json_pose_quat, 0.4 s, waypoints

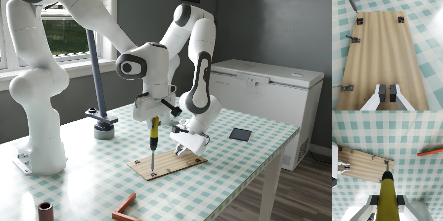R 421 -153 220, 2 0 -100, -1 -100 0, 29. L 407 47 28, -23 -63 -74, -94 34 0, 7. Camera 1085 -1031 635, -55 78 -31, 81 59 5
{"right": {"position": [0.421, -0.153, 0.220], "rotation": [0.001, -1.000, 0.003, -0.009], "gripper": 0.029}, "left": {"position": [0.407, 0.047, 0.028], "rotation": [0.293, 0.535, -0.765, 0.208], "gripper": 0.007}}

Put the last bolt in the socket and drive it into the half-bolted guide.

{"right": {"position": [0.421, -0.154, 0.206], "gripper": 0.000}, "left": {"gripper": 0.017}}
